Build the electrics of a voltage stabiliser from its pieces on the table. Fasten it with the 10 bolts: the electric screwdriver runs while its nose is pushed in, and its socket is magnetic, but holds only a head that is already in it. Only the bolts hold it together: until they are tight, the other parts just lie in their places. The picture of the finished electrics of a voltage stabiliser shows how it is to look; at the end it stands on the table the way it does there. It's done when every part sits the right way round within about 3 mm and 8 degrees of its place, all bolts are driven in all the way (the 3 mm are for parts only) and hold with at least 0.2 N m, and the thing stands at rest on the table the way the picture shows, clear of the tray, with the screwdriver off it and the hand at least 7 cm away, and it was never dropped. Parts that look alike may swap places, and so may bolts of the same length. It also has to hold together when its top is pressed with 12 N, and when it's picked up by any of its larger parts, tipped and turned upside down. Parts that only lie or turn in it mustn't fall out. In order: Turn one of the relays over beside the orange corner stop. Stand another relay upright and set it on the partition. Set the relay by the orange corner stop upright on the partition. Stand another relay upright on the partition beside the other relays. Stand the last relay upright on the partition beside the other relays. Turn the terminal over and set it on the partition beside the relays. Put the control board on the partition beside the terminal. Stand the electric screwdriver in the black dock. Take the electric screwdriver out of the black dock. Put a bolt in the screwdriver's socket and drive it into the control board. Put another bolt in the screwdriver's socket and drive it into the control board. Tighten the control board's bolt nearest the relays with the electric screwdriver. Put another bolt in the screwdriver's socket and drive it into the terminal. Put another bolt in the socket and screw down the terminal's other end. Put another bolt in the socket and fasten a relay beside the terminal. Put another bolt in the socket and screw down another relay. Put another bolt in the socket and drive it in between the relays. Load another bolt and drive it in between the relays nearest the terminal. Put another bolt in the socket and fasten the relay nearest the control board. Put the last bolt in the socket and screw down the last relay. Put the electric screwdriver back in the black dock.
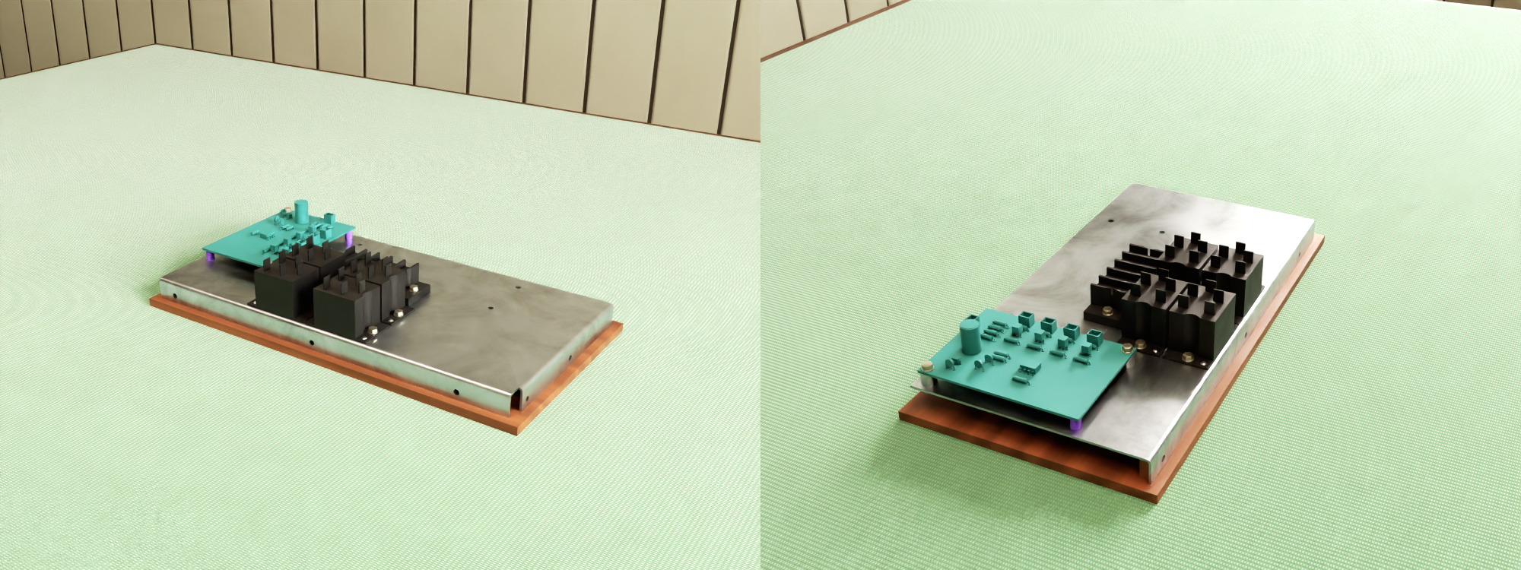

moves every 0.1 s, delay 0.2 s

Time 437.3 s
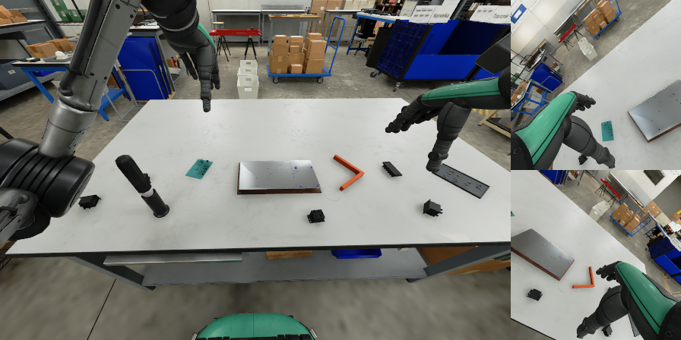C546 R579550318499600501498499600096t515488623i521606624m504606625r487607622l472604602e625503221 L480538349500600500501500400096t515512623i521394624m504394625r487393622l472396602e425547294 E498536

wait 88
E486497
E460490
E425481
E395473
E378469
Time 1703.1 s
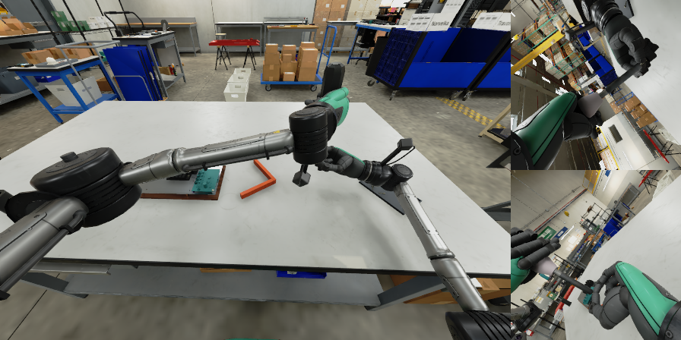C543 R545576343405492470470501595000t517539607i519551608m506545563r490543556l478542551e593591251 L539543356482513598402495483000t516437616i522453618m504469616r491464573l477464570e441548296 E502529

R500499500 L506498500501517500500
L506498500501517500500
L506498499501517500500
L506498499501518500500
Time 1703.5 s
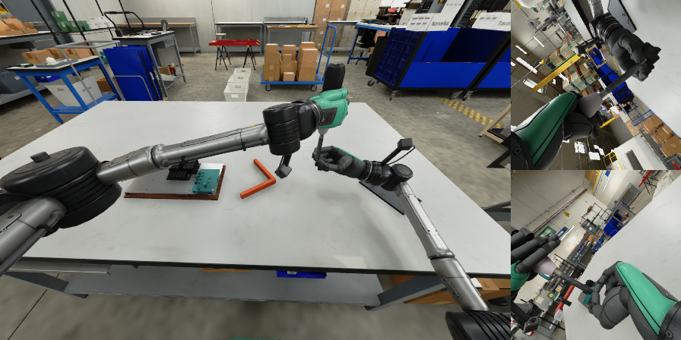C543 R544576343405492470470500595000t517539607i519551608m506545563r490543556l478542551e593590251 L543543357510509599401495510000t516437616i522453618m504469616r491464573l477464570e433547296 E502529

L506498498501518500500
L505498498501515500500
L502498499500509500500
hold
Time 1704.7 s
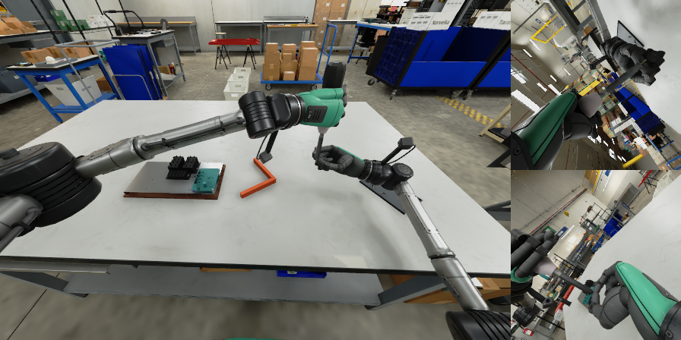C543 R544576343405492470470501595000t518539607i519550608m507545563r490543556l478542551e593590251 L548542355542507591410493542000t516437616i522453618m504469616r491464573l477464570e428544294 E502529

hold
hold
hold
hold
hold
hold
hold
hold
Ri503488490
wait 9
Rt502513492i503488491 Lm500499502
R500500499t500506497i501494496
Rt500499500i500500501 Lm500499501
Ri500501500
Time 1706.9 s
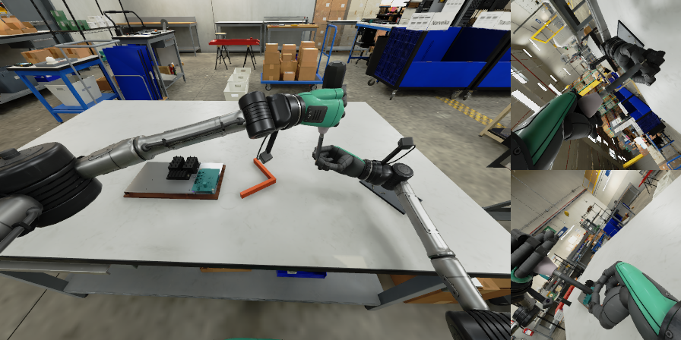C543 R544576343405492470470501595000t518539607i519551608m507545563r490543556l478542551e593590251 L548542355542506591410493542000t516437616i522453618m504468616r491464573l477464570e428545295 E502529

Rt500498500i500502500
Rt500497500i500503500
Rt500496500i499505500m500500501r500499501l500500501
Rt500496500i499507500m500499505r500497503l501498503
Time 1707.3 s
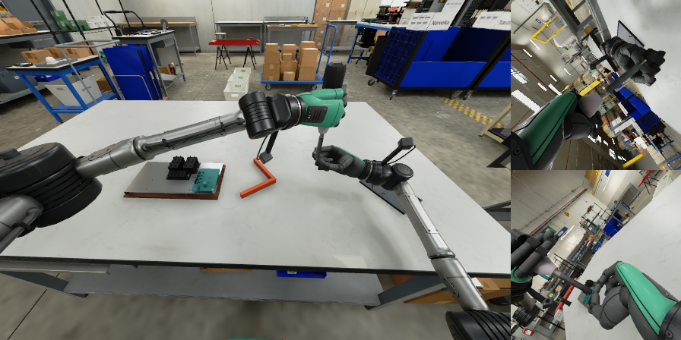C543 R545576343405492470470501595000t518538607i519552608m506545563r490543556l478542551e593590251 L548542355542506591410493542000t516438616i522453618m504468617r491464573l477464570e428545295 E502529

Rt500498500m500498507r500498506l500499503 L500499499499500501500
Rm500500505r500500505l501498505
Rm500501504r500500503
Rm500501503r500500502l500500503
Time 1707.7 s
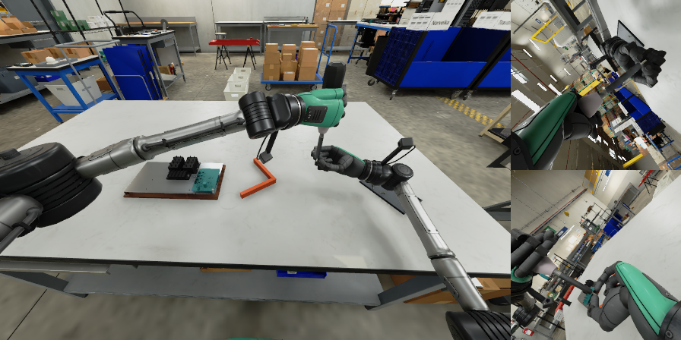C543 R545576343405492470470501595003t518534607i518559608m507544567r490540559l478540554e593590251 L548542355542507591410493542000t516438616i522453618m504468617r491464573l477464570e428544295 E502529

Rr500500502l500500502
Rm500500502r500500502l500500502 L500497499
Rr500500502 L500496499m500499500
Rm500500502r500500502 L499495499
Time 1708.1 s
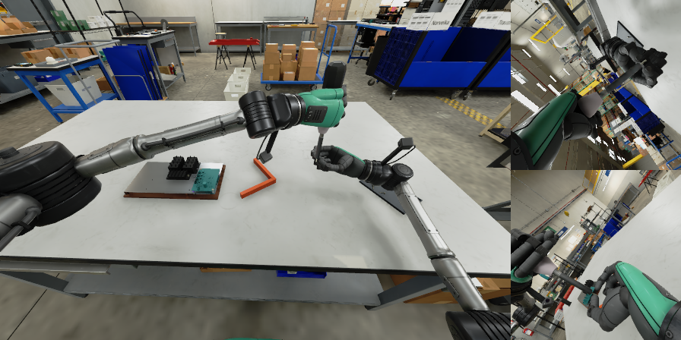C543 R545576343405492470470501595004t518534607i518560608m507545571r490541563l478540558e593590251 L548542355542507591410493542000t516438616i522453618m504468617r491464573l477464570e428544295 E502529

L499494499
Rm500499501r500499501 L499492499
Rm500499501 L500491499
L500490499
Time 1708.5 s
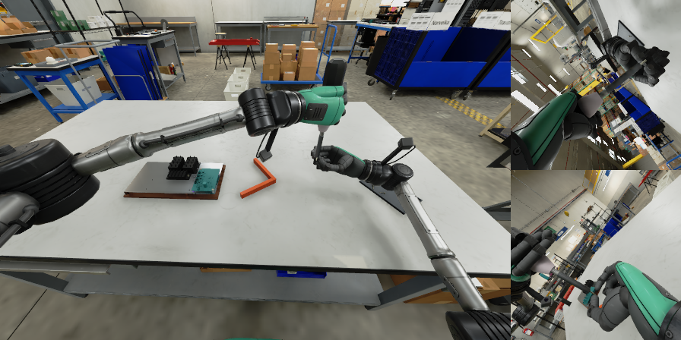C543 R545576343405492470470501595003t518534607i518560608m507544573r490541566l479539559e593590251 L548541355542507591410493542000t516438616i522453618m504469616r491464573l477464570e427543295 E502529

L499489499
L498491499
L499495499
hold
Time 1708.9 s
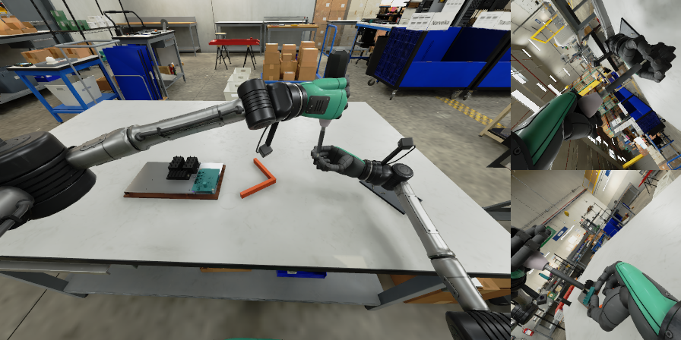C543 R545576343405492470470501595003t518534607i518560608m507543574r490540566l479539559e593590251 L548538355542507591410493542000t516438616i522453618m504469616r491464573l477464570e427540295 E502529

hold
hold
hold
hold
hold
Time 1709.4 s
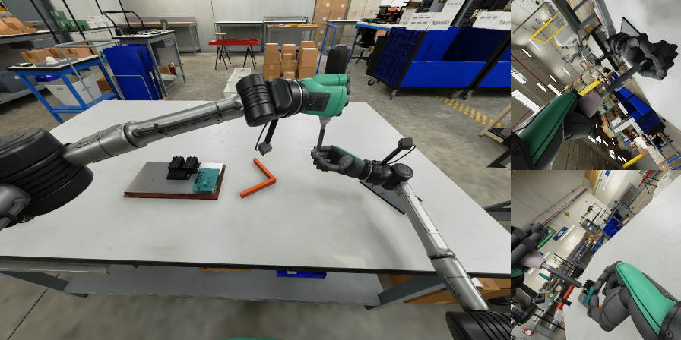C543 R544576343405492470470501595003t518534607i518560608m507543574r490540566l479539559e593590251 L547536355542507591410493542000t516438616i522453618m504469616r491464573l477464570e427539295 E502529

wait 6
Lm501499502
hold
Lm500499501
Lm499501498
hold
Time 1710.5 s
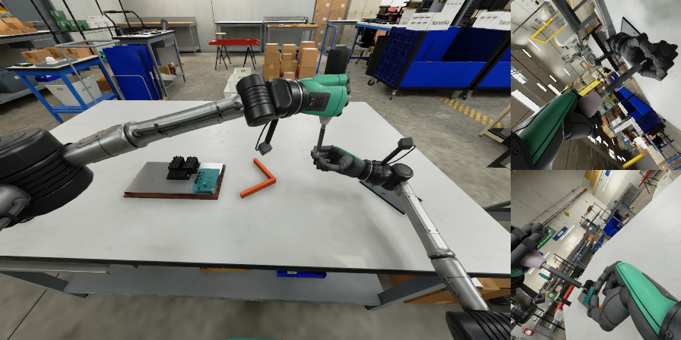C543 R545576343405492470470501595003t518534607i518560608m507543574r490540566l479539559e593590251 L547536355542507591410493542000t516437616i522453618m504468616r491464573l477464570e427539295 E502529

Lm500499500
Lm500498502
hold
hold
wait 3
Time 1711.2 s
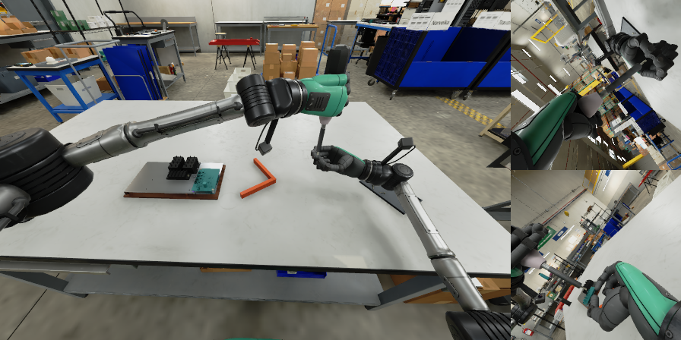C543 R545576343405492470470501595003t518534607i518560608m507543574r490540566l479539559e593590251 L547536355542507591410493542000t516438616i522453618m504468616r491464573l477464570e427539295 E502529

hold
hold
hold
hold
hold
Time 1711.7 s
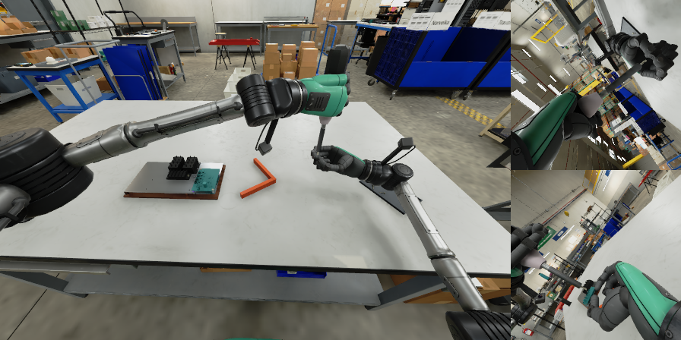C543 R545576343405492470470501595003t518534607i518560608m507543574r490540566l479539559e593590251 L547536355542507591410493542000t516438616i522453618m504468616r491464573l477464570e427539295 E502529

hold
hold
hold
hold
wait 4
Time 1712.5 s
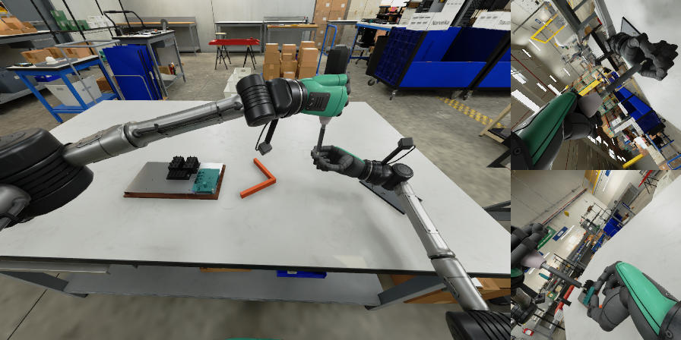C543 R545576343405492470470501595003t518534607i518560608m507543574r490540566l479539559e593590251 L547536355542507591410493542000t516438616i522453618m504468616r491464573l477464570e427539295 E502529

hold
hold
hold
hold
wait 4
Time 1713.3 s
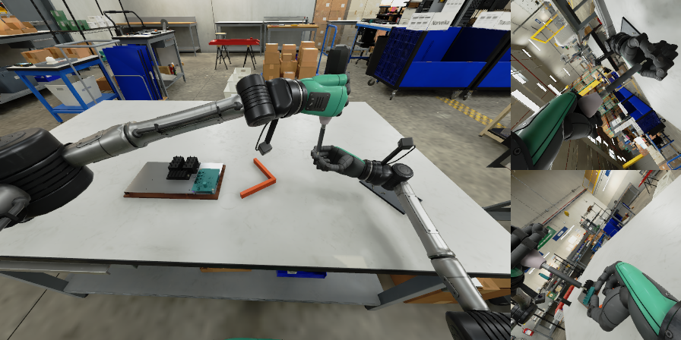C543 R545576343405492470470501595003t518534607i518560608m507543574r490540566l479539559e593590251 L547536355542507591410493542000t516438616i522453618m504468616r491464573l477464570e427539295 E502529

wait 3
Li498510495
hold
hold
Lt510489493i499509496
Lt511488493
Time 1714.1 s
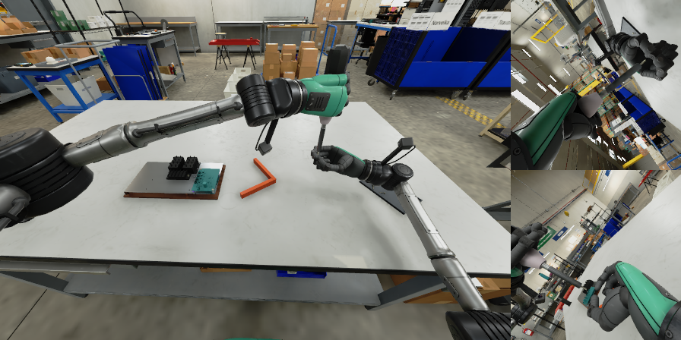C543 R545576343405492470470501595003t518534607i518560608m507543574r490540566l479539559e593590251 L547536355542507591410493542000t514438617i520453618m504469615r491464573l477464570e427539295 E502529

Lm501497502
Lt512487492i501508497m501496503
Li501508496
Li499510494m500498501
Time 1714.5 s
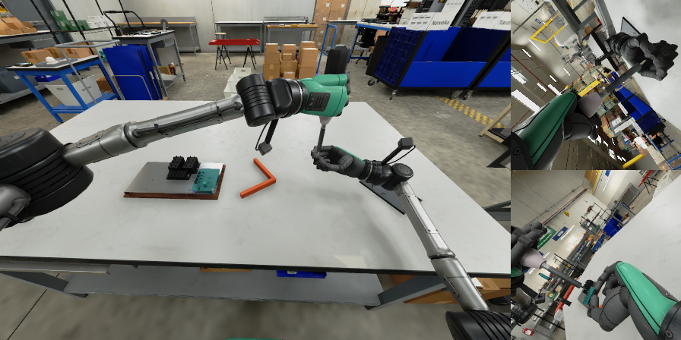C543 R545576343405492470470501595003t518534607i518560608m507543574r490540566l479539559e593590251 L547536355542507591410493542000t513439617i520452619m504470615r491464573l477464570e427539295 E502529

Lt508490494i496512493
Lt506491495m500501500
hold
Lt508490494i497511494m500500501
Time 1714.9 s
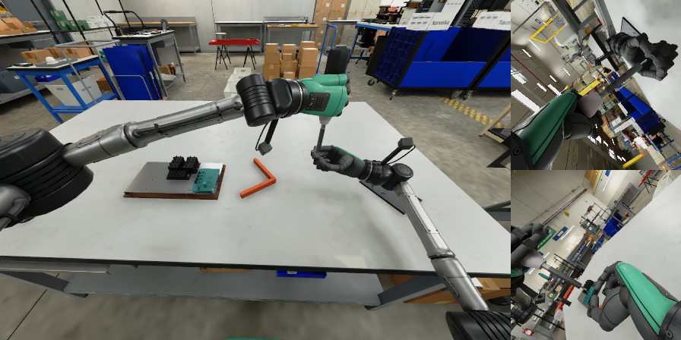C543 R545576343405492470470501595003t518534607i518560608m507543574r490540566l479539559e593590251 L547536355542507591410493542000t517437616i523453618m504468616r491464573l477464570e427539295 E502529

Lt508489493
Ri500501500 Lm500500499
R505500501500501499500 L494499500499499500500
R515500504501502498500 L484500502499497500500
R523500505502504495500 L473502505499495501500m500499501
R526500505503508490500 L465504507499494501500
R526501502504511486500 L458505509499492501500
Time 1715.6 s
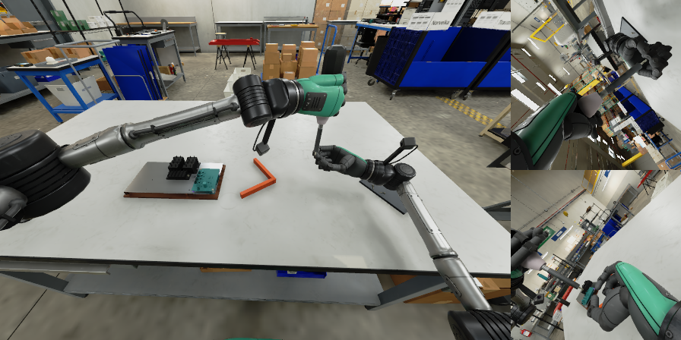C543 R547576344404494471471501596003t518534607i518560608m507543574r490540566l479539559e594590251 L544536356540507591409493540000t516437616i522453618m504469615r491464573l477464570e425540294 E502529

R525502500504512485500 L453507510499490502500
R524502499503511486500 L450507510499488502500
R523502500502511486500 L450507511499487501500
R522503500501512485500 L451507511499487501500
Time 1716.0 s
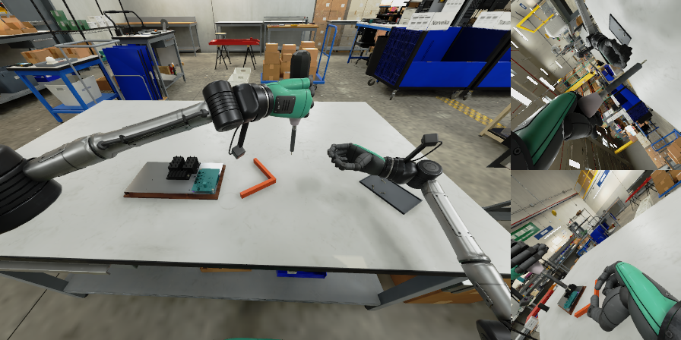C543 R557577345402509483483500598003t518534607i518560608m507543574r490540566l479539559e601587246 L530539359531508595406492532000t516437616i522453618m504469616r491464573l477464570e414543289 E502529

R522503500501512485500 L451507511498486502500
R521503499501511485500 L451506510498486502500
R519504499500511485500 L450506509498486501500
R518503499499512485500 L450507509498486501500
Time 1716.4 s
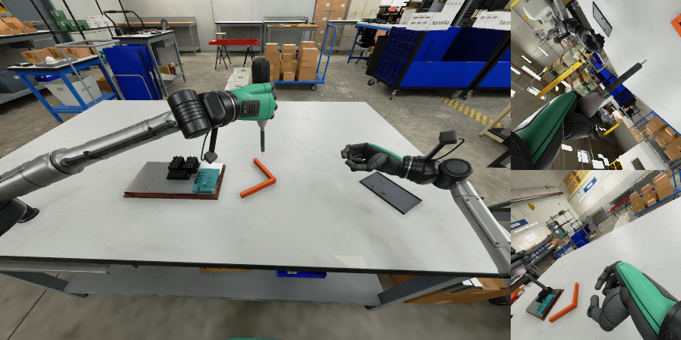C543 R568580346405533502502499600003t518534607i518560608m507543574r490540566l479539559e609583239 L506543365511509599401490512000t516437616i522453618m504469616r491464573l477464570e404547282 E502529

R517501499499512486500 L450507509498485501500
R517501499498511486500 L450507510498486502500
R517503499497511485500 L448506511499486502500
R517503499497511485500e516477491 L448507512498486501500
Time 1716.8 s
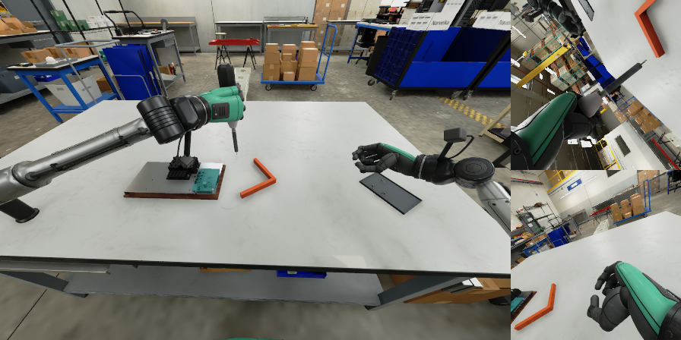C543 R576582347416552517518498598003t518534607i518560608m507543574r490540566l479539559e616577232 L484546369491511599401489493000t516437616i522453618m504469616r491464573l477464570e396548274 E502529

R517503499497511486500 L449507513498486500500
R517503499496512486500 L450506513498487501500
R517504499495512486500 L452506511498488501500
R517503500495511486500 L455506509499490500500
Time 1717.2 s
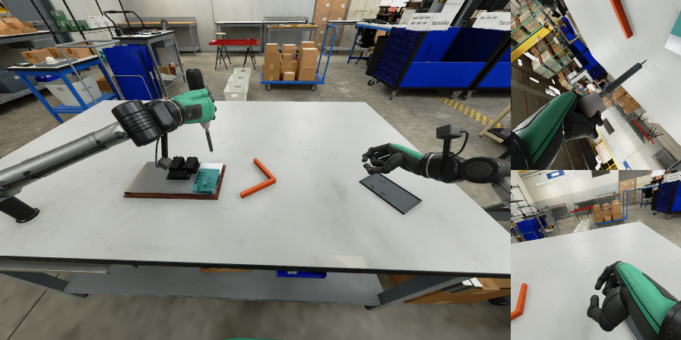C543 R584584347432569526533497594003t518534607i518560608m507543574r490540566l479539559e622569229 L462549375472512595404487473000t516437616i522453618m504469616r491464573l477464570e390548268 E502529

R517502501494511486500 L459507507499491500500
R518502501493512486500 L465507506499492500500
R518504501493512487500 L471508504499494500500
R519505501493512487500 L479511502499496500500
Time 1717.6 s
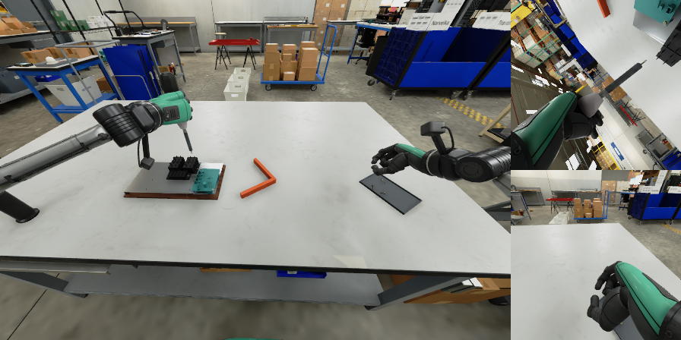C543 R591586347450581530546496589003t518534607i518560608m507543574r490540566l479539559e624564230 L444552379459513590409485461000t516437616i522453618m504469616r491464573l477464570e387548263 E502529

R519504502492511487500 L490513501
R519504502491511488500 L498511500e499500499
R519505501491512488500
R520508501491512488500 L500499499
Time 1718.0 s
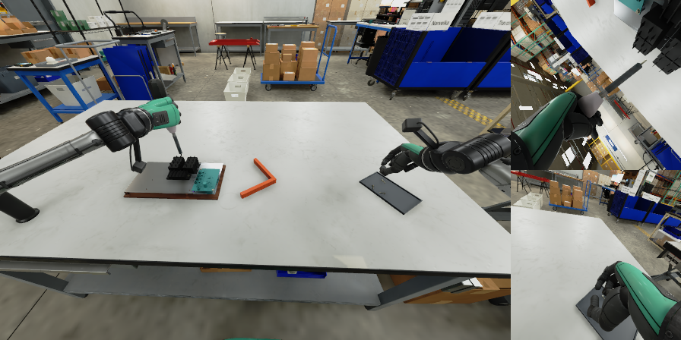C543 R599589348471592528560495580003t518534607i518560608m507543574r490540566l479539559e624563235 L433557381452513587412485454000t516437616i522453618m504469616r491464573l477464570e385548261 E502529

R520509501490511489500
R517514501490511489500
R513518501490511490500
R508519501492508492500
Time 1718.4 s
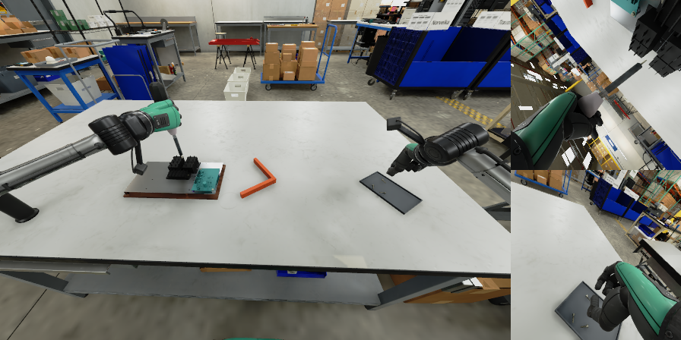C543 R610592348493598516573494568003t518534607i518560608m507543574r490540566l479539559e621565243 L433559381452513587412485454000t516437616i522453618m504469616r491464573l477464570e385548260 E502529

R503517501496504496500
R500512500498502498500
hold
hold
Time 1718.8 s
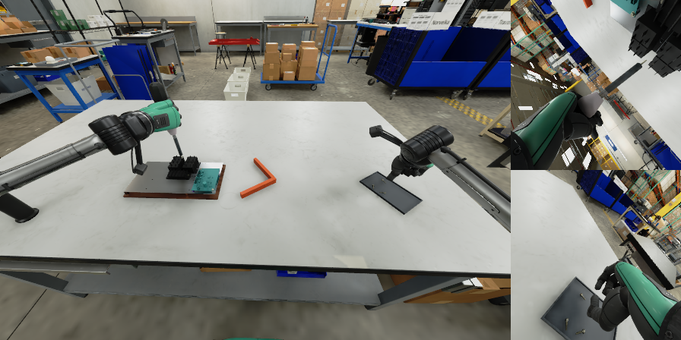C543 R614600348505600505580493560003t518534607i518560608m507543574r490540566l479539559e616568249 L433559381452513587412485454000t516437616i522453618m504469616r491464573l477464570e385548260 E502529

hold
hold
hold
hold
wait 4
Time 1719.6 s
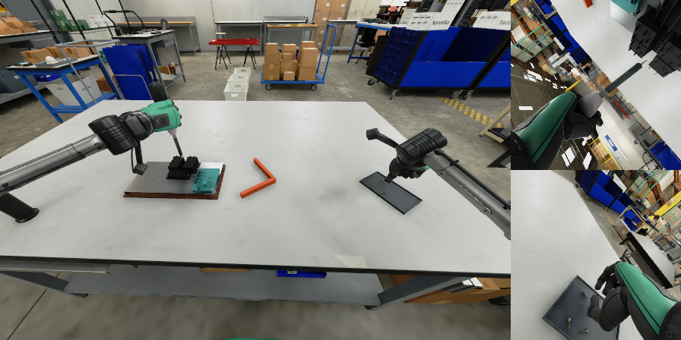C543 R614601349506600505580493559003t518534607i518560608m507543574r490540566l479539559e616568250 L433559381452513587412485454000t516437616i522453618m504469616r491464573l477464570e385548260 E502529

hold
hold
hold
Lm500499501
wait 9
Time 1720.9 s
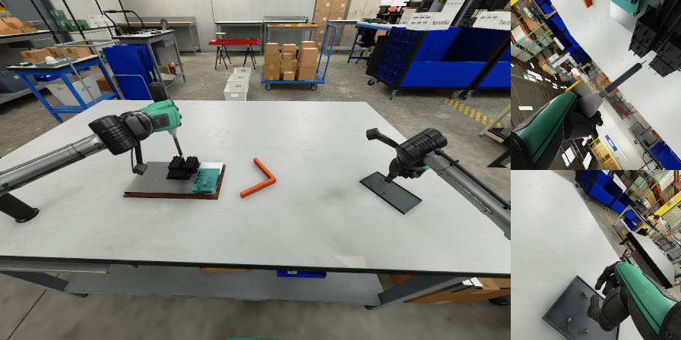C543 R614601349506600505580493559003t518534607i518560608m507543574r490540566l479539559e616568250 L433559381452513587412485454000t516437616i522453618m505469616r491464573l477464570e385548260 E502529

hold
hold
hold
hold
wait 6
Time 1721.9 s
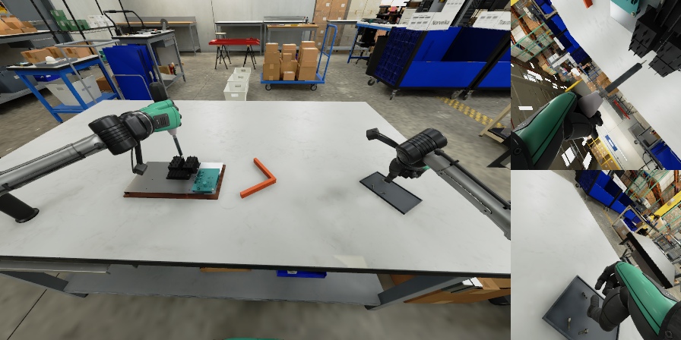C543 R614601349506600505580493559003t518534607i518560608m507543574r490540566l479539559e616568250 L433559381452513587412485454000t516437616i522453618m505469616r491464573l477464570e385548260 E502529

hold
hold
hold
hold
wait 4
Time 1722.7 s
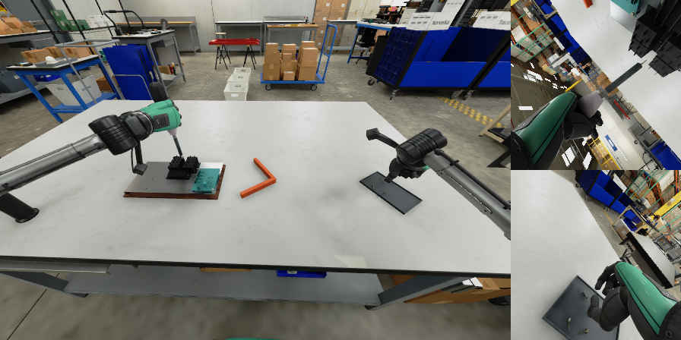C543 R614601349506600505580493559003t518534607i518560608m507543574r490540566l479539559e616568250 L433559381452513587412485454000t516437616i522453618m505469616r491464573l477464570e385548260 E502529

hold
hold
hold
hold
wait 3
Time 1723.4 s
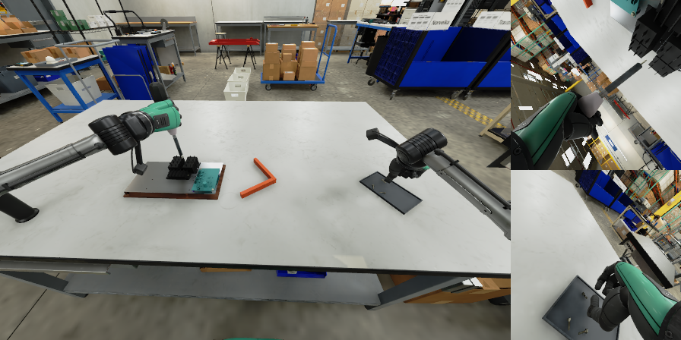C543 R614601349506600505580493559003t518534607i518560608m507543574r490540566l479539559e616568250 L433559381452513587412485454000t516437616i522453618m505469616r491464573l477464570e385548260 E502529

hold
hold
hold
hold
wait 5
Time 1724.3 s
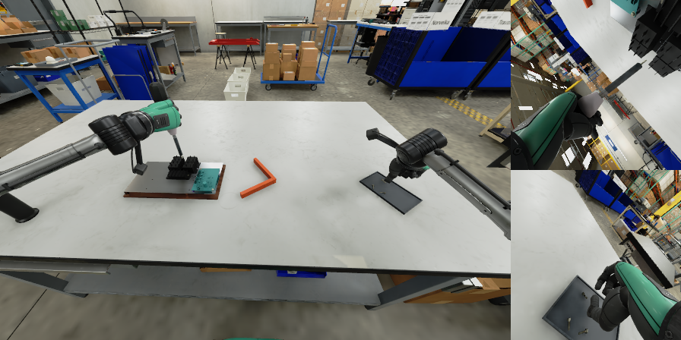C543 R614601349506600505580493559003t518534607i518560608m507543574r490540566l479539559e616568250 L433559381452513587412485454000t516437616i522453618m505469616r491464573l477464570e385548260 E502529

hold
hold
hold
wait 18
L500499500
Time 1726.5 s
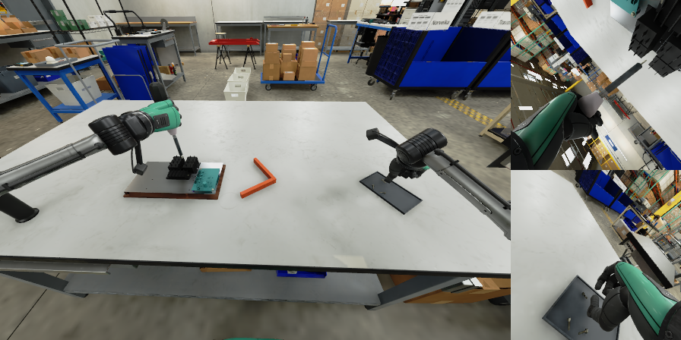C543 R614601349506600505580493559003t518534607i518560608m507543574r490540566l479539559e616568250 L433559381452513587412485454000t516437616i522453618m505469616r491464573l477464570e385548260 E502529

L501501502
L501502503
L501503502
L501503501
L501503500
